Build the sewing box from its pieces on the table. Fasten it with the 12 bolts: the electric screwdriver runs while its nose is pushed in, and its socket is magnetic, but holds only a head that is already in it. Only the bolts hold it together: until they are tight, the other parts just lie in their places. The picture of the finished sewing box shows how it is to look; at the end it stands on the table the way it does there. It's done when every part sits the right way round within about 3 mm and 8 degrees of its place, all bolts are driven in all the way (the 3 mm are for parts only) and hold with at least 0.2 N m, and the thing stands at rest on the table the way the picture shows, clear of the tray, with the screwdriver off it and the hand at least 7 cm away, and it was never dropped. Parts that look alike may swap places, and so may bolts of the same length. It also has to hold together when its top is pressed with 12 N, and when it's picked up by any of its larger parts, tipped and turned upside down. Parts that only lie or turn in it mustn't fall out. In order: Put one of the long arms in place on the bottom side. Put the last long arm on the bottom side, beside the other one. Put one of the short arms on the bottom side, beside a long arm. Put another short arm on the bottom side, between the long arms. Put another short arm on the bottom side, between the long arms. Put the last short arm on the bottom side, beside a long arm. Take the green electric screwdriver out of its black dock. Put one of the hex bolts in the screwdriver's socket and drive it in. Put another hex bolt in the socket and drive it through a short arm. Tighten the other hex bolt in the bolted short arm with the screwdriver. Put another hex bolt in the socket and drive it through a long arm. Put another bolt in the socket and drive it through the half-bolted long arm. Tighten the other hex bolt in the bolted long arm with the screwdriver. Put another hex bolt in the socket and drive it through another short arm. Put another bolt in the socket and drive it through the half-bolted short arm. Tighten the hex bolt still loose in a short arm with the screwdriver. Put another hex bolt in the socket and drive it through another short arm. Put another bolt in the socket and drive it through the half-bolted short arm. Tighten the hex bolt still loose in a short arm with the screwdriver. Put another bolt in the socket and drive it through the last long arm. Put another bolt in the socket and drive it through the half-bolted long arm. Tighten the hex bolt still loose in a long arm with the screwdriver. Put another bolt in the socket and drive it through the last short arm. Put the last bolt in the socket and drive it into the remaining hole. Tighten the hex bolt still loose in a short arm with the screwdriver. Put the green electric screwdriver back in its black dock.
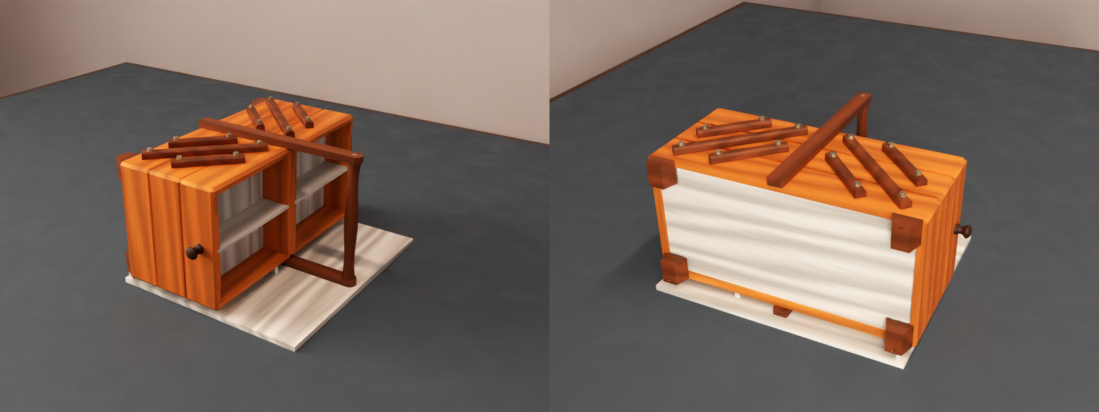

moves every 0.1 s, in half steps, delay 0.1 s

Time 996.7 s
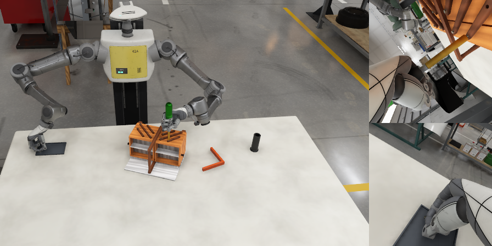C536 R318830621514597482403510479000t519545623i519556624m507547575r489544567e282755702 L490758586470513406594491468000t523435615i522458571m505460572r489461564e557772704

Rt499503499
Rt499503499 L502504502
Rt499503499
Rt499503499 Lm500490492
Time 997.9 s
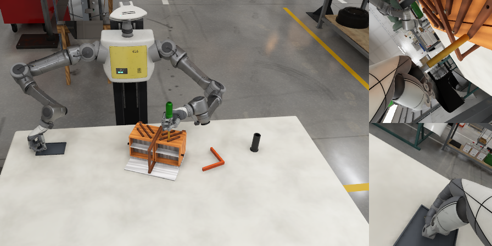C536 R318830621514597482403510479000t519545623i519556624m507547575r489544567e282755702 L490758586469511405594491468000t523435615i522458571m506460572r489461564e557773705

Rt499503499
Rt499503499
Rt499503499 L502496502
R500498502t499503499 L502494502m500490492
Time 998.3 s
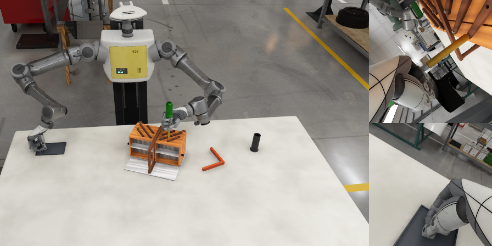C536 R318830621514597482403510479000t519545623i519556624m507547575r489544567e282755703 L490758586469511405594491468000t523435615i522458571m506460572r489461564e557773705

R504492500t499503499 L500490502
R512482499498498498500t499503499 L500482504
R528472494495494492500t499503499 L500476504
R555464488491488485500t499503499 L500476502m499490492
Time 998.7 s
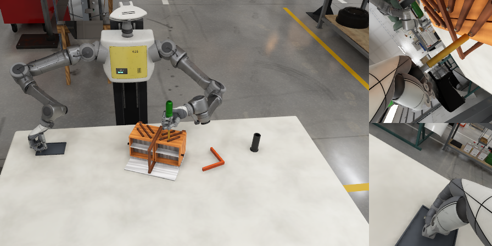C536 R321827620517597480403512477000t519545623i519556624m507547575r489544567e282754702 L490755586469511405595491468000t523435615i522458571m506460572r489461564e557771705

R578464479487484479500t499503499 L490476495506496500500
R590470474486480475500t499503498 L473478482516492503500
R592476472486480473500t499503498e513520483 L452480465524486506500
R592478470486480473500t499503499 L435484452532482508500
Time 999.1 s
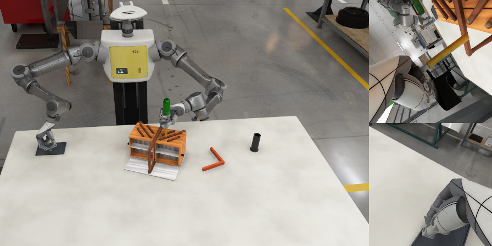C536 R344819613538589474412527461000t519545623i520556624m507547575r489544567e284757699 L483752580476522405597498475000t523435615i522458571m506460572r489461564e556763698

R592480470486478471500t499503499 L425492447535478510500
R592484470486478471500t499503499 L425504449537478510500
R592484470488480471500t499503498e524534475 L425514453535478512500
R594482472490480469500t499503498 L425520451533478514500
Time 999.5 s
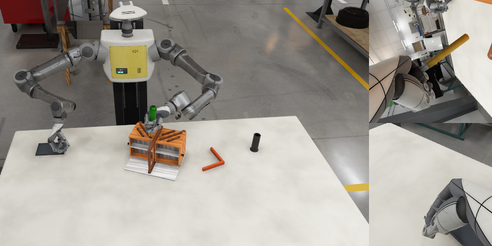C536 R364816606557578474424538447000t519545623i519556624m507547575r489544567e288764695 L469755569487542410599510490000t523435615i522458571m505460572r489461564e547747684

R596482472490478469500t499503499 L425522449533478516500m500490491
R596482472490478469500t499503499 L427520447533478518500
R594482472492480467500t499503499e538536468 L429520447533478518500
R596482472494480468500t499503499 L431522445531478520500
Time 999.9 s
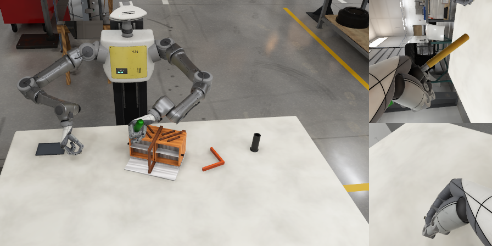C536 R387812599577561481444550434000t519545623i519557624m507547575r489544567e295771689 L454763558493562422597524511000t523435615i522458571m506460572r489461564e530738671

R594482472496480470500t499503499 L435524448529480520500
R590482474496482472500t499503499 L439524454525480520500m501490492
R571484481497486478500t499502499 L450518465519482515500
R543488489499492486500t499502499 L469510482511490511500
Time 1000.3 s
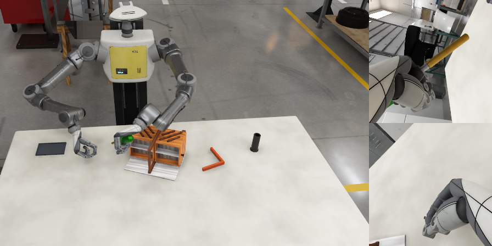C536 R406807594590544492465558427000t519545623i519557624m507547575r489544567e305777682 L441770547494575434590533529000t523435615i522458571m506460572r489461564e509738663

R518492497498496494500t499502499 L486502495504496504500m500490492
Rt499502499 Lr500492494
R504498502t499502499 L502496504500498500500
Rt499503499
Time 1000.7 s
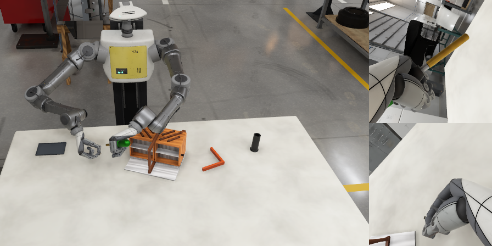C536 R409807594591541493468559426000t519545623i519557624m507547575r489544567e306778681 L439771546494576436588534532000t523435615i522458571m506460572r490461564e506739662

Rt499503499
Rt499502499 L502496504498500500500r499492494
Rt499502499
Rt499502499
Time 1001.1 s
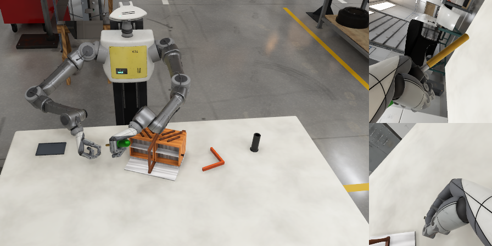C536 R409807594591541493468559426000t519545623i519557624m507547575r489544567e306778681 L439771546494576435588535532000t523435615i522458571m506460572r490461564e506739662

Rt499502499
Rt499502499
Rt499503499
Rt499503499
Rt499502499 Lm499490492
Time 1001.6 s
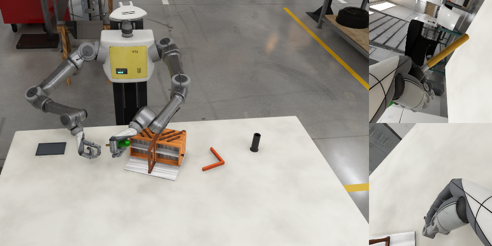C536 R409807594591541493468559426000t519545623i519557624m507547575r489544567e306778681 L439771546494576435588535532000t523435615i522458571m506460572r490461564e506739662

Rt499502499
Rt499502499 Lr499492494
Rt499502499
Rt499502499 Lm500490492
Rt499502499
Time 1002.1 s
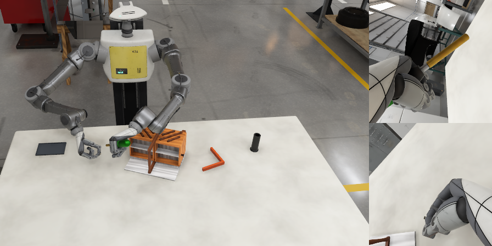C536 R409807594591541493468559426000t519545623i519557624m507547575r489544567e306778681 L439771546494576435588535532000t523435615i522458571m506460572r490461564e506739662

Rt499503499
Rt499503499 Li501492491
Rt499503499
Rt499502499
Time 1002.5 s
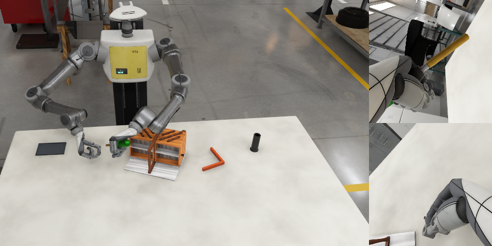C536 R409807594591541493468559426000t519545623i519557624m507547575r489544567e306778681 L439771546494576435588535532000t523435615i522458571m506460572r490461564e506739662

R502496502t499502499
R502492500t499502499 L499500508
R504488498t499502499e503490490 L497506512
R509480493t499502499 L493516518
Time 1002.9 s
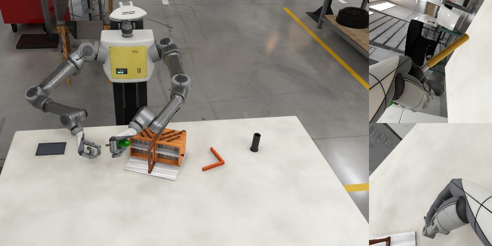C536 R409806593591541493468559426000t519545623i519557624m507547575r489544567e306777680 L439772547494576435588535532000t523435615i522458571m506460572r490461564e507740662

R513472489t499502499 L489526521
R515468487t499503499 L486532523
R515464485t499503499 L484532525i501492490
R515466485t499502499 L484532527
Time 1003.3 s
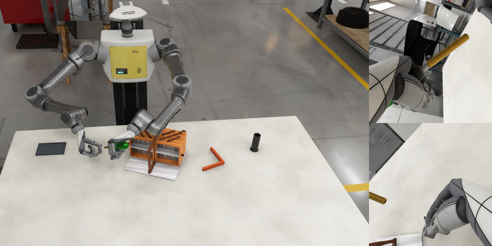C536 R412799590591541493468559426000t519545623i519557624m507547575r489544567e308774676 L436779551494575435588535532000t523435615i522458571m506460572r490461564e508742663

R515468487t499502499 L484530527m501490492
R513474491t499502499 L489522521
R508484497t499502499 L495510514500500500500
R504490500t499502499 L499502510m500490492
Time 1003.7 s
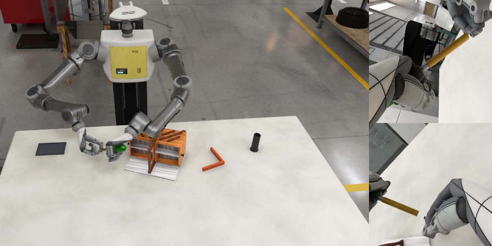C536 R414795587591541493468559426000t519545623i519557624m507547575r489544567e311772672 L433785554494575435588535532000t523435615i522458571m506460572r490461564e509742663

Rt499502499
Rt499503499
Rt499503499
Rt499502499 Li500492490
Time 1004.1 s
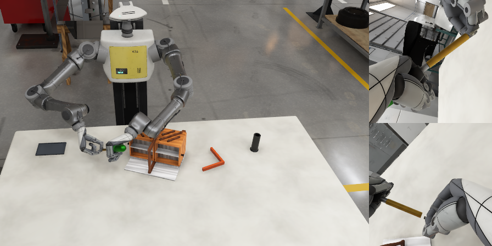C536 R414794587591541493468559426000t519545623i519557624m507547575r489544567e311772672 L433785554494575435588535532000t523435615i522458571m506460572r490461564e510742663

Rt499502499
Rt499502499
Rt499502499
Rt499502499
Rt499502499 Lm499490492
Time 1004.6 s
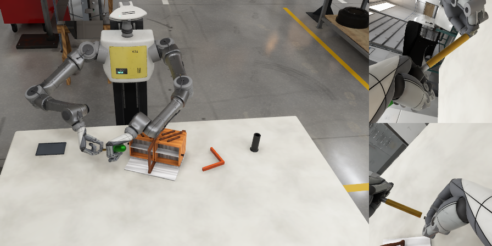C536 R414794587591541493468559426000t519545623i519557624m507547575r489544567e311772672 L433785554494575435588535532000t523435615i522458571m506460572r490461564e510743663

Rt499503499
Rt499503499
Rt499502499
Rt499502499
Rt499502499
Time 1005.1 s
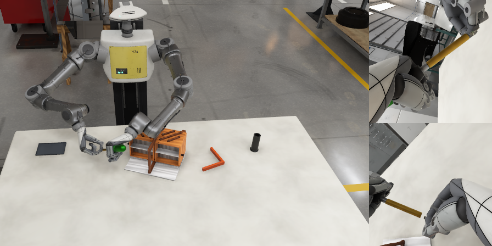C536 R414794587591541493468559426000t519545623i519557624m507547575r489544567e311772672 L433785554494575435588535532000t523435615i522458571m505460572r490461564e510742663

Rt499502499 Lm500490492
Rt499502499
R502496502496506502500t499502499
R500494504491514509500t499503499
R502492506487522515500t499503499 Li501493490
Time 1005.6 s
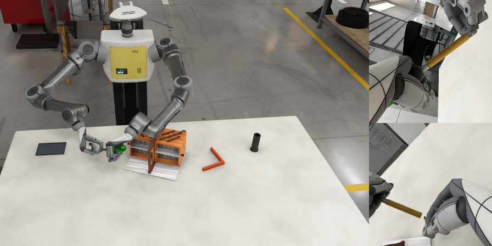C536 R414794587590542489464557426000t519545623i519557624m507547575r489544567e311773672 L433785554494575435588535532000t523435615i522458571m506460572r490461564e510743663

R504494506483524517500t499502499
R508496507483524517500t499502499e529524492
R508498507483526517500t499502499
R508496507483526517500t499502499 Lm501490492
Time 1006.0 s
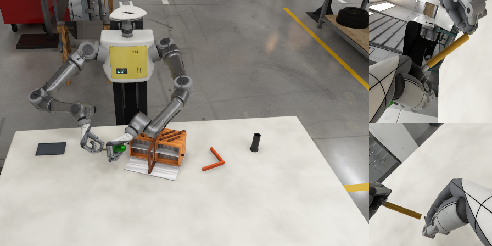C536 R413794586580551469445542428000t519545623i519557624m507547575r489544567e316778672 L433785554494575435588535532000t523435615i522458571m506460572r490461564e510742663

R506496506483526517500t499502499
R506496506485520513500t499503499i500497499 Lr498493494
R506498504t499503499
R504498502498504502500t499503499
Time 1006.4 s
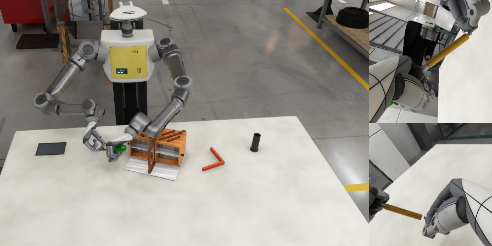C536 R413794585568554451430528434000t519545623i519556624m507547575r489544567e322782670 L433785554494575435588535532000t523435615i522458571m506460572r489461564e510742663

R502498502t499503499
Rt499503498 Lr499492493
Rt499503498 Lm500490492
Rt499503498
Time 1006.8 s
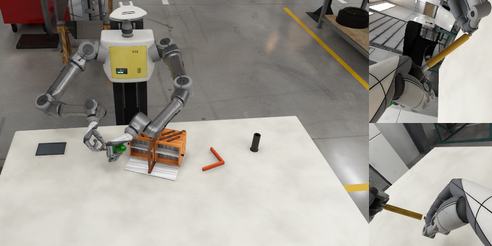C536 R413794585568554450430528435000t519545622i519556624m507547575r489544567e323782670 L433785554494575435588535532000t523435615i522458571m506460572r489461564e510742663

Rt499503499i501497498 Lr500492494
Rt499503499
Rt499502499 Lm499490492
Rt499503499
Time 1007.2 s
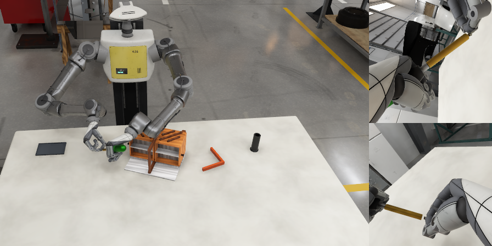C536 R413794585568554450430528435000t519545622i520556624m506547575r489544567e323782670 L433785554494575435588535532000t523435615i522458571m506460572r490461564e510742663

Rt499503499
Rt499503499
Rt499503499
Rt499503499
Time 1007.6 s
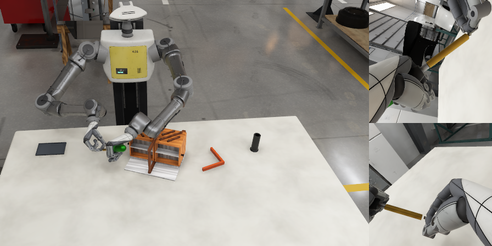C536 R413794585568554450430528435000t519545622i520556624m506547575r489544567e323782670 L433785554494575435588535532000t523435615i522458571m506460572r490461564e510742663

Rt499503499
Rt499503499
R502496502500498500500t499503499
R502496502504494496500t499503499 Lm500490491
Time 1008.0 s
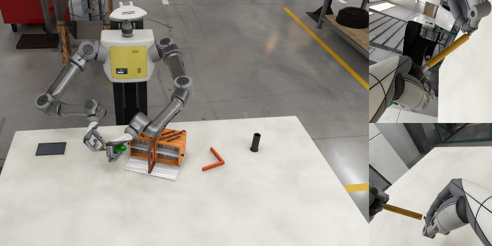C536 R413794585568554451430528434000t519545623i520556624m506547575r489544567e323782670 L433785554494575435588535532000t523435615i522458571m506460572r490461564e510742663

R502496500506492494500t499503499e490488497
R502494500t499503499
Rt499502499
R502494502500500498500t499502499
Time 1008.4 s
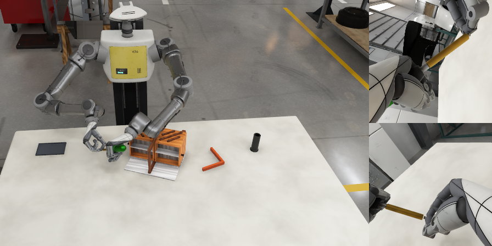C536 R413793585571554455433532433000t519545623i520556624m506547575r489544567e321781670 L433785554494575435588535532000t523435615i522458571m506460572r490461564e510743663

R502496500t499503499
Rt499503499
R504496500498502502500t499503499
R504494502493506508500t499503499 Li500493489r499492494
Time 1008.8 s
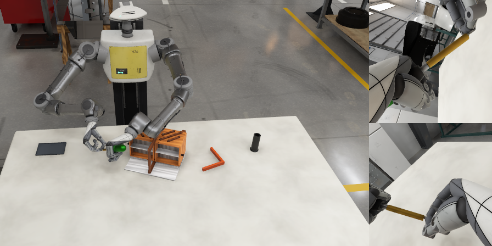C536 R414793584571553454433532433000t519545623i520556624m506547575r489544567e321781669 L433785554494575435588535532000t523435615i522458571m506460572r490461564e510743663

R504494504491508509500t499503499 Lm501490492
R502496504502498498500t499503499
R500496502511488487500t499503499
R500496502511486487500t499503499 Lm500490492
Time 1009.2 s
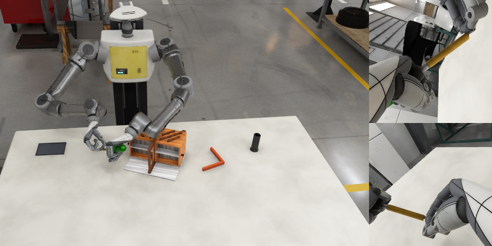C536 R414793585572553456434533433000t519545623i520556624m506547575r489544567e321781670 L433785554493576435588535532000t523435615i522458571m506460572r490461564e510743663

R502496502507492492500t499503499
R504498502500500500500t499503499
R506498502496504506500t499503499
R506498502496506506500t499503499e513500491
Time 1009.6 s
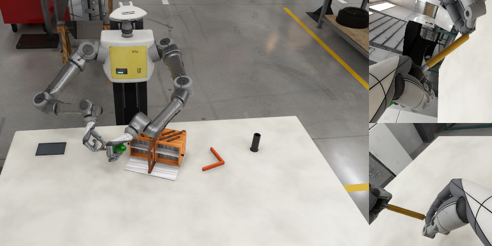C536 R414793585574553458436535432000t519545623i520556624m506547575r489544567e321781670 L433785554493576435588535532000t523435615i522458571m506460572r490461564e510743663

R504498500496506506500t499503499
R500498500496504504500t499503499
R500496500t499503498 Li501492490
R498496500t499503498
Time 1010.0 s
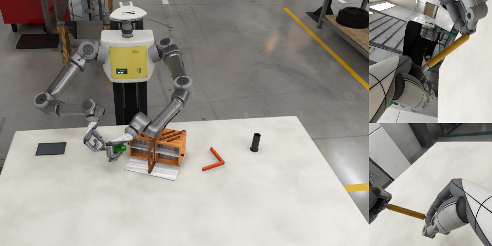C536 R414793584571553455433532433000t519545623i520556624m506547575r489544567e322781669 L433785554493576435588535532000t523435615i522458571m506460572r490461564e510743663

Rt499503498
Rt499503499
R500494502t499504499
R502492504496504504500t500504499i500498500
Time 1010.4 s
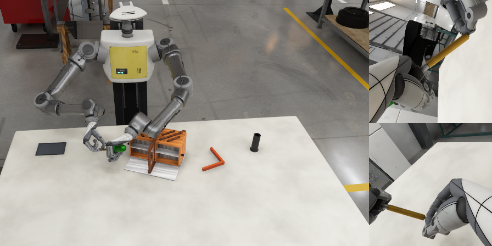C536 R414793584571553454433532433000t519544623i520556623m506547575r489544567e321780669 L433785554494576435588535532000t523435615i522458571m506460572r490461564e510742663

R504494506493508508500t500504498 Lm499490492
R506496506491510511500t499503498i500498499
R506498506489510511500t499503498
R504500502498502502500t499503499i500497498
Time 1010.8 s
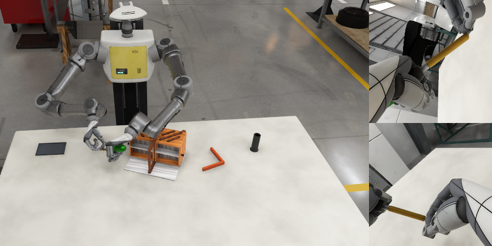C536 R414792584565555448428524435000t519545622i520557624m506547575r489544567e325782668 L433785554494576435588535532000t523435615i522458571m506460572r490461564e510742663

R500500500507494492500t499503499 Lm500490492
R498500500513486485500t499503499 L500494504
R496500498517480481500t499503499e471480508
R498498498515482483500t499503499
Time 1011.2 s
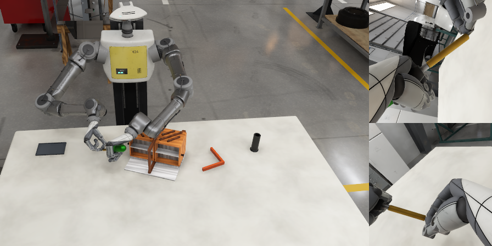C536 R414793584572553455434533433000t519545623i519557624m506547575r489544567e321780670 L433785554494575435588535532000t523435615i522458571m506460572r489461564e510742663

R498496500509488491500t499503499
R502498504502498500500t499503499
R502496506493508508500t499503499
R501498508489510509500t499503499
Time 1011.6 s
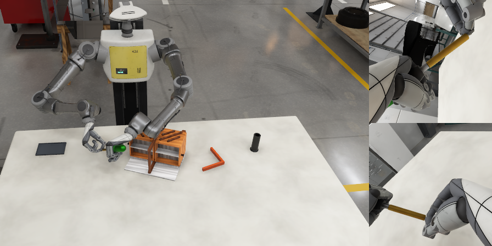C536 R414793584576552460438538431000t519545623i519557624m506547575r489544567e320779670 L433785554494575435588535532000t523435615i522458571m506460572r490461564e510742663

R501502508491510509500t499503499
R499504508t499503499
R497502508498502502500t499503499
Rt499503499
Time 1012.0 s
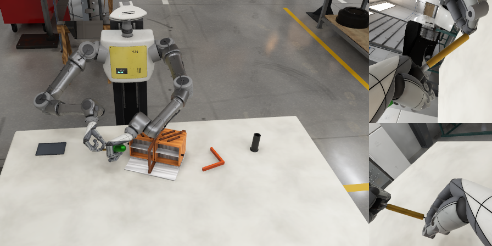C536 R413794585571553455433532433000t519545623i519557624m506547575r489544567e321781670 L433785554494575435588535532000t523435615i522458571m506460572r490461564e510742663

Rt499503499 Li500492490
Rt499503499
Rt499503498 Lm501490492
R500498502t499503498
